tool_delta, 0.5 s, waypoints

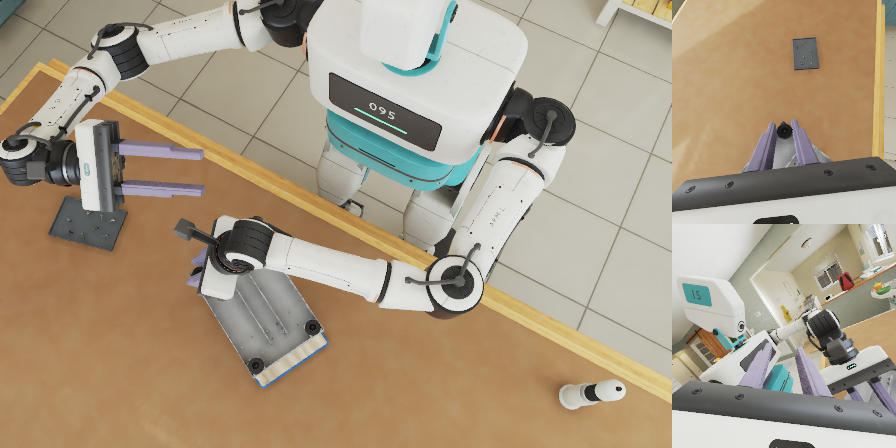R -207 795 368, 100 0 -7, -6 66 -75, 44. L -250 1040 282, -49 87 7, 15 0 99, 28. Base. Camera 1220, 0 94 34, 100 0 0

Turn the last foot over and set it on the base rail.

R500500500 L499498504500500500497
